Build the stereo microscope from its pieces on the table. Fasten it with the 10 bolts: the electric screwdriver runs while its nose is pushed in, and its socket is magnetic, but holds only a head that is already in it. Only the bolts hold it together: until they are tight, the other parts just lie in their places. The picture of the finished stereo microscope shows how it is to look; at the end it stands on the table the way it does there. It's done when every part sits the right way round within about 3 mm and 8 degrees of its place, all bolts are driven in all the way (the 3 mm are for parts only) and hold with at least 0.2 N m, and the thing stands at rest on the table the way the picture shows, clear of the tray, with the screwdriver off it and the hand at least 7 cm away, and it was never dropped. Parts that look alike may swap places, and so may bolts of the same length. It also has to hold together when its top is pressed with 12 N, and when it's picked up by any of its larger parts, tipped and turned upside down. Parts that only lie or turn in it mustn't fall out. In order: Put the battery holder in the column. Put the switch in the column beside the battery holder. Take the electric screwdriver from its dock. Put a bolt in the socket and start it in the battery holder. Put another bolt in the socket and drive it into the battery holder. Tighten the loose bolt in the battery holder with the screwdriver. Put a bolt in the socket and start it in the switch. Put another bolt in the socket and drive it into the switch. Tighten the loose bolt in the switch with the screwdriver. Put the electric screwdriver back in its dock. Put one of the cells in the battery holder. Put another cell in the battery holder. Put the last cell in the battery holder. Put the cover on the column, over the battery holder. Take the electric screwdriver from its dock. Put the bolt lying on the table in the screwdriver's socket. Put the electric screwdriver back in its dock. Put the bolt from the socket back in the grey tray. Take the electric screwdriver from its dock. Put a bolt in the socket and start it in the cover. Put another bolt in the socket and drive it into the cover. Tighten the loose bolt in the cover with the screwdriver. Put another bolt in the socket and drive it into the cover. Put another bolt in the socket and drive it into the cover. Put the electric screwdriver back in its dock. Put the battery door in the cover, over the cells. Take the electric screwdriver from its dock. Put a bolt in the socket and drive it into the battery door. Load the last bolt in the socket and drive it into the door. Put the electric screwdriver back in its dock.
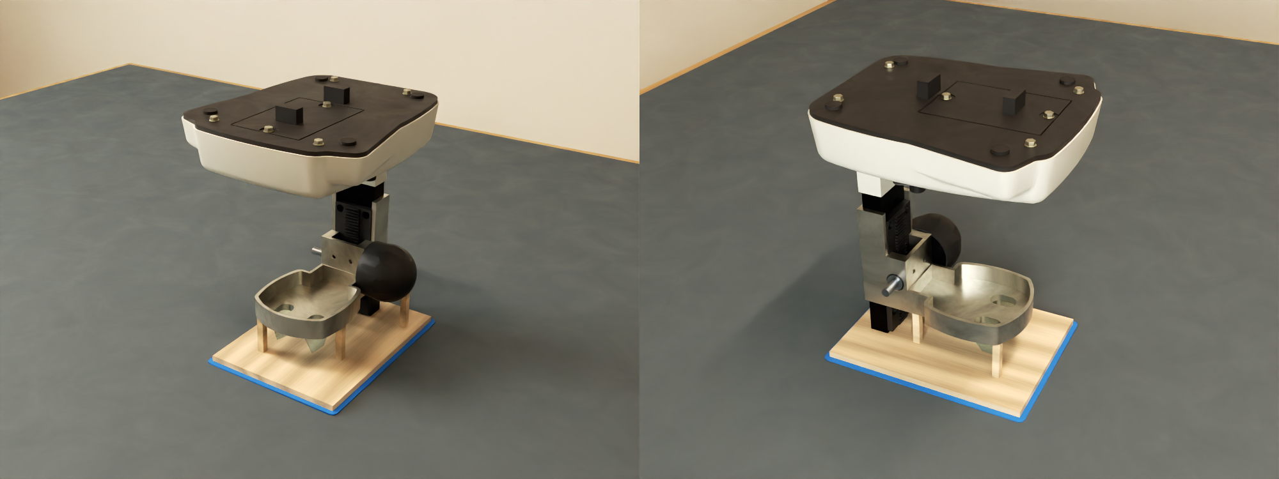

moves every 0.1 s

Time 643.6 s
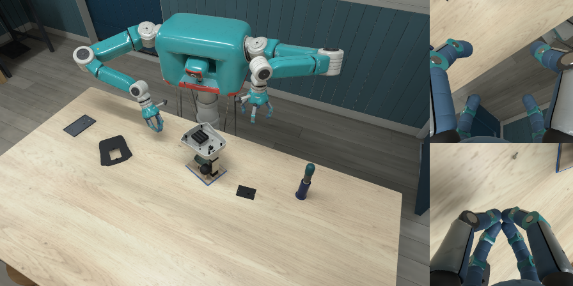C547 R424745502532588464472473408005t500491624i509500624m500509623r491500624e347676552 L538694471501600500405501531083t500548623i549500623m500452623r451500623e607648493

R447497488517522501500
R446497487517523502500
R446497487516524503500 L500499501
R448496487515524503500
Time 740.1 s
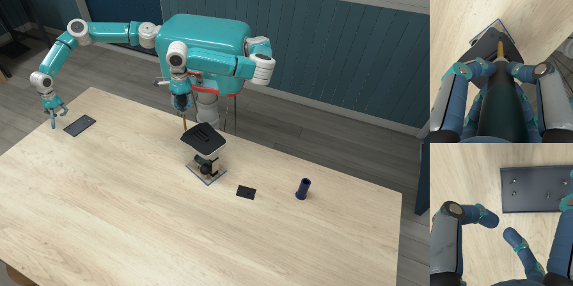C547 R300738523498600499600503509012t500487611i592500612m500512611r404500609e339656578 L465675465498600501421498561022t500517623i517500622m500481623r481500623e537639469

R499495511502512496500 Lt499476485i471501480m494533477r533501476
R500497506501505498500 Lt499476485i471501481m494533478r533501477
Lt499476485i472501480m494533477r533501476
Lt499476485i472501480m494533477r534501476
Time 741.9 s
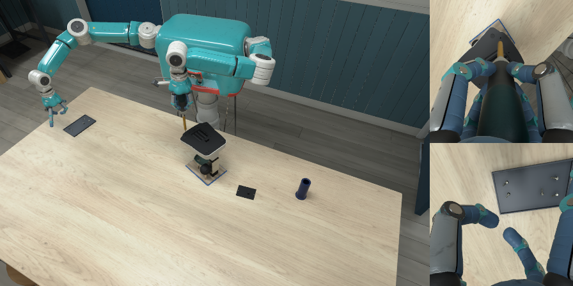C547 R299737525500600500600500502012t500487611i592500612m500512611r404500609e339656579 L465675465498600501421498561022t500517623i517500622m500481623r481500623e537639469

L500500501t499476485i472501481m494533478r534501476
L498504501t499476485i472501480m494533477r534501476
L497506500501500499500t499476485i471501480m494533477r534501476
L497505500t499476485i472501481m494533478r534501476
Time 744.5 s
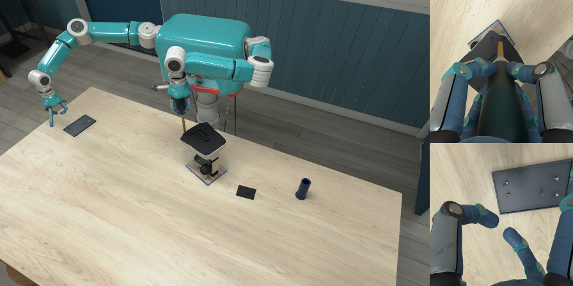C547 R299737525500600500600500502012t500487611i592500612m500512611r404500609e339656579 L464679464499600502421498561022t500517623i517500622m500481623r481500623e536641468

L502502500t499476485i472501481m494533478r534501476
L502501501t499476485i472501481m494533478r534501476
L501501501t499476485i472501481m494533478r534501476
L500500501t499476485i472501481m494533477r534501476
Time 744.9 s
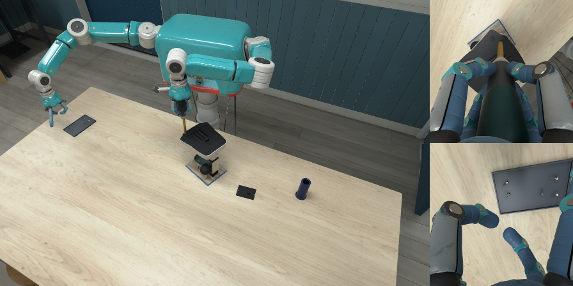C547 R299737525500600500600500502012t500487611i592500612m500512611r404500609e339656579 L465680464499600502421498561022t500517623i517500622m500481623r481500623e537642468

L500500502t499476485i472501481m494533477r534501476
L500498501t499476485i472501481m494533477r534501476
Lt499476485i472501481m494533477r534501476
Lt499476485i472501481m494533477r534501476
Lt499476485i472501481m494533478r533501477
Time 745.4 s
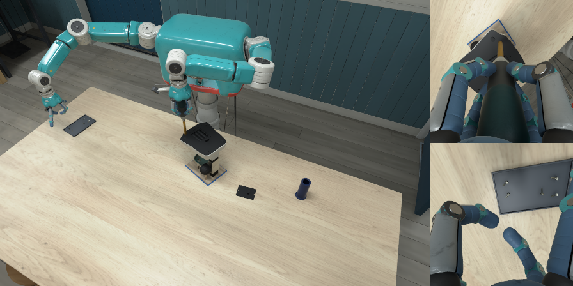C547 R299737525500600500600500502012t500487611i592500612m500512611r404500609e339656579 L465681464499600502421498561022t500517623i517500622m500481623r481500623e536642468

Lt499476485i472501481m494533477r533501476
Lt499476485i472501481m494533477r534501476
Lt499476485i472501481m494533477r534501476
Lt499476485i472501481m494533477r534501476
Lt499476485i472501481m494533477r533501476
Lt499476485i472501481m494533477r533501476
Lt499476485i472501481m494533477r534501476
Lt499476485i472501481m494533477r534501476
L500497502t499476485i472501481m494533477r533501476
L499496503t499476485i472501481m494533478r533501477
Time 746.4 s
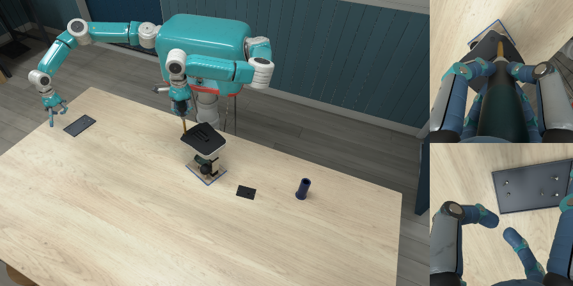C547 R299737525500600500600500502012t500487611i592500612m500512611r404500609e339656579 L465681464499600502421498561022t500517623i517500622m500481623r481500623e536642468

L499495504t499476485i472501481m494533477r534501476
Lt499476485i472501481m494533477r534501476
Lt499476485i472501481m494533477r534501476
Lt499476485i472501481m494533477r533501476
Lt499476485i472501481m494533477r533501476
Lt499476485i472501481m494533477r534501476
Lt499476485i472501481m494533477r534501476
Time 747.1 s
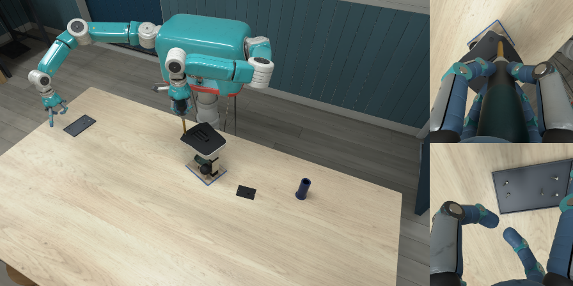C547 R299737525500600500600500502012t500487611i592500612m500512611r404500609e339656579 L464680465499600502421498561022t500517623i517500622m500481623r481500623e536642468

L501499500t499476485i472501481m494533477r534501476
Lt499476485i472501481m494533477r533501476
L500500501t499476485i472501481m494533477r533501476
L500500502t499476485i472501481m494533477r534501476
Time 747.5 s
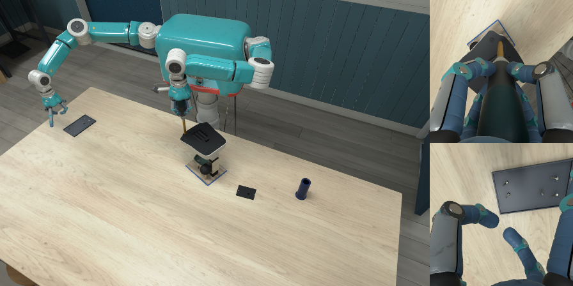C547 R299737525500600500600500502012t500487611i592500612m500512611r404500609e339656579 L464681464499600502421498561022t500517623i517500622m500481623r481500623e536642468

L500500501t499476485i472501481m494533477r534501476
L500500500t499476485i472501481m494533477r534501476
L501501501t499476485i472501481m494533477r533501476
Lt499476485i472501481m494533477r533501476
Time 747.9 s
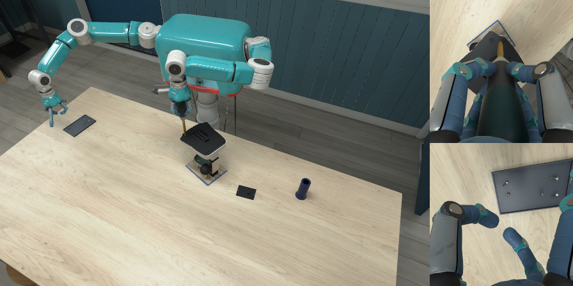C547 R299737525500600500600500502012t500487611i592500612m500512611r404500609e339656579 L464682464499600502421498561022t500517623i517500622m500481623r481500623e536643468

L500498501t499476485i472501481m494533477r534501476
L500498501t499476485i472501481m494533477r534501476
Lt499476485i472501481m494533478r533501477
Lt499476485i472501481m494533477r533501477
Lt499476485i472501481m494533477r534501476
Lt499476485i472501481m494533477r534501476
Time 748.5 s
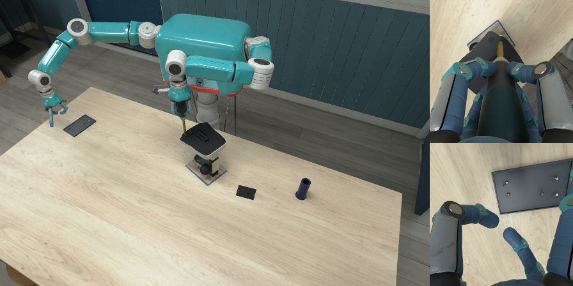C547 R299737525500600500600500502012t500487611i592500612m500512611r404500609e339656579 L464682464499600502421498561022t500517623i517500622m500481623r481500623e536643468

Lt499476485i472501481m494533477r534501476
Lt499476485i472501481m494533477r533501476
Lt499476485i472501481m494533477r533501476
L501497500t499476485i472501481m494533477r533501476
L501495500t499476485i472501481m494533477r534501476
L501495500t499476485i472501481m494533477r534501476
L500495500t499476485i472501481m494533477r534501476
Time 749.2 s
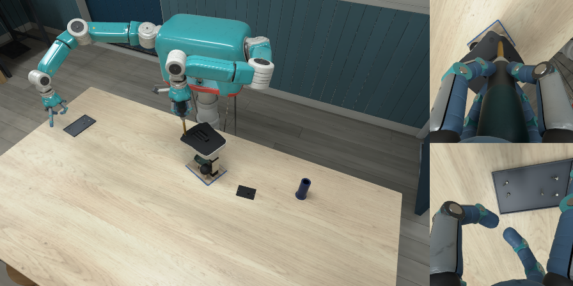C547 R299737525500600500600500502012t500487611i592500612m500512611r404500609e339656579 L464682464499600502421498561022t500517623i517500622m500481623r481500623e536643468

Lt499476485i472501481m494533477r533501476
Lt499476485i472501481m494533477r533501476
Lt499476485i472501481m494533477r533501476
Lt499476485i472501481m494533477r534501476
Lt499476485i472501481m494533477r534501476
Lt499476485i472501481m494533477r533501476
L501498501t499476485i472501481m494533477r533501476
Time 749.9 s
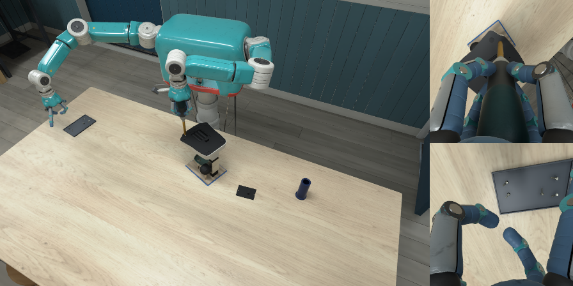C547 R299737525500600500600500502012t500487611i592500612m500512611r404500609e339656579 L464681464499600502421498561022t500517623i517500622m500481623r481500623e536643468

L501499502t499476485i472501481m494533477r533501476
L501500502t499476485i472501481m494533477r534501476
L500500501t499476485i472501481m494533477r534501476
L500500501t499476485i472501481m494533477r534501476
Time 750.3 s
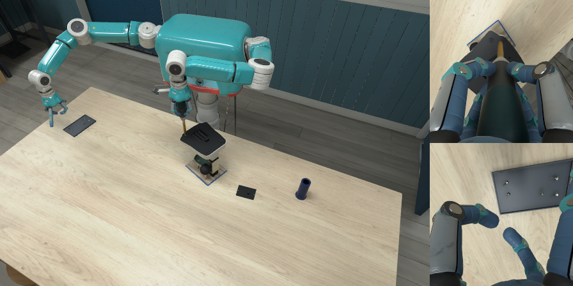C547 R299737525500600500600500502012t500487611i592500612m500512611r404500609e339656579 L464682464499600502421498561022t500517623i517500622m500481623r481500623e536643468

L501498501t499476485i472501481m494533477r533501477
Lt499476485i472501481m494533477r533501477
Lt499476485i472501481m494533477r534501476
Lt499476485i472501481m494533477r534501476
Lt499476485i472501481m494533477r534501476
L500498501t499476485i472501481m494533477r533501476
Lt499476485i472501481m494533477r533501476
Lt499476485i472501481m494533477r533501476
Lt499476485i472501481m494533477r534501476
L501496501t499476485i472501481m494533477r534501476
L501495502t499476485i472501481m494533477r533501476
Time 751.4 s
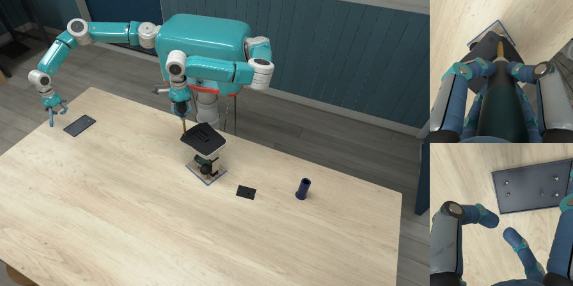C547 R299737525500600500600500502012t500487611i592500612m500512611r404500609e339656579 L464682464499600502421498561022t500517623i517500622m500481623r481500623e536643468

Lt499476485i472501481m494533477r533501476
Lt499476485i472501481m494533477r534501476
Lt499476485i472501481m494533477r534501476
L500497501t499476485i472501481m494533477r534501476
Lt499476485i472501481m494533477r533501476
Lt499476485i472501481m494533477r533501476
Lt499476485i472501481m494533477r534501476
Lt499476485i472501481m494533477r534501476
L500498501t499476485i472501481m494533477r534501476
L500499501t499476485i472501481m494533477r533501476
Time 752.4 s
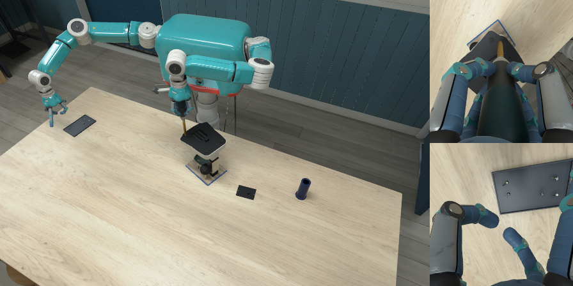C547 R299737525500600500600500502012t500487611i592500612m500512611r404500609e339656579 L464682464499600502421498561022t500517623i517500622m500481623r481500623e536643468

L501500500t499476485i472501481m494533477r533501476
L501500500t499476485i472501481m494533477r533501476
L500498501t499476485i472501481m494533477r533501477
L500498501t499476485i472501481m494533477r533501477
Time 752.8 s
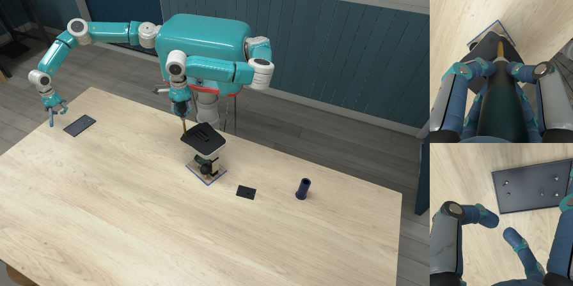C547 R299737525500600500600500502012t500487611i592500612m500512611r404500609e339656579 L464682464499600502421498561022t500517623i517500622m500481623r481500623e536643468

Lt499476485i472501481m494533477r533501476
Lt499476485i472501481m494533477r533501476
Lt499476485i472501481m494533477r533501476
Lt499476485i472501481m494533477r533501476
Lt499476485i472501481m494533477r533501477
Lt499476485i472501481m494533477r533501477
Lt499476485i472501481m494533477r533501476
L501497501t499476485i472501481m494533477r534501476
L501496501t499476485i472501481m494533477r533501476
L501495501t499476485i472501481m494533477r533501476
L501495501t499476485i472501481m494533477r533501476
Lt499476485i472501481m494533477r534501476
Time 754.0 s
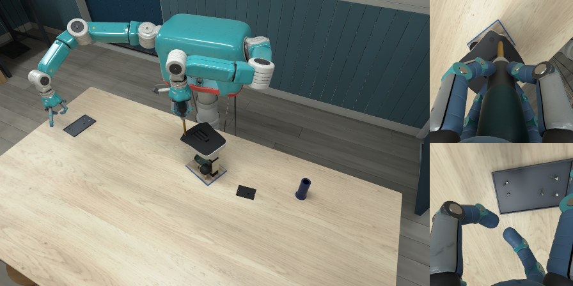C547 R299737525500600500600500502012t500487611i592500612m500512611r404500609e339656579 L465682464499600502421498561022t500517623i517500622m500481623r481500623e537643468

L501497500t499476485i472501481m494533477r534501476
Lt499476485i472501481m494533477r534501476
Lt499476485i472501481m494533477r533501477
Lt499476485i472501481m494533477r533501477
Lt499476485i472501481m494533477r534501476
L501498502t499476485i472501481m494533477r534501476
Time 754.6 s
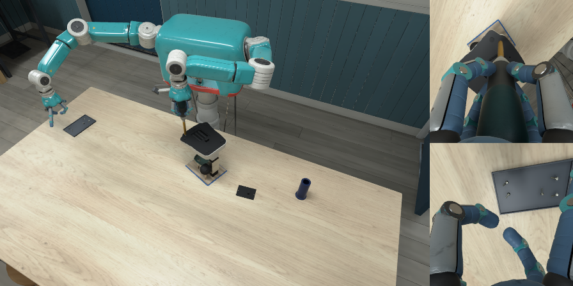C547 R299737525500600500600500502012t500487611i592500612m500512611r404500609e339656579 L465681464499600502421498561022t500517623i517500622m500481623r481500623e537643468

Lt499476485i472501481m494533477r534501476
L501499502t499476485i472501481m494533477r534501476
L500500501t499476485i472501481m494533477r533501476
L500500501t499476485i472501481m494533477r533501476
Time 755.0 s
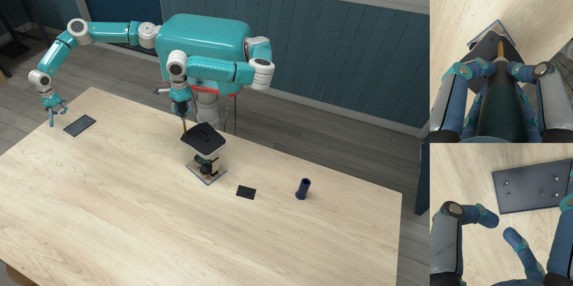C547 R299737525500600500600500502012t500487611i592500612m500512611r404500609e339656579 L465682464498600502421498561022t500517623i517500622m500481623r481500623e537643467

L501498501t499476485i472501481m494533477r533501477
Lt499476485i472501481m494533477r533501477
Lt499476485i472501481m494533477r534501476
Lt499476485i472501481m494533477r534501476
Lt499476485i472501481m494533477r534501476
Lt499476485i472501481m494533477r533501476
Lt499476485i472501481m494533477r533501476
Lt499476485i472501481m494533477r534501476
Lt499476485i472501481m494533477r534501476
L500497501t499476485i472501481m494533477r534501476
L501496501t499476485i472501481m494533477r533501476
L501495501t499476485i472501481m494533477r533501476
L500495501t499476485i472501481m494533477r534501476
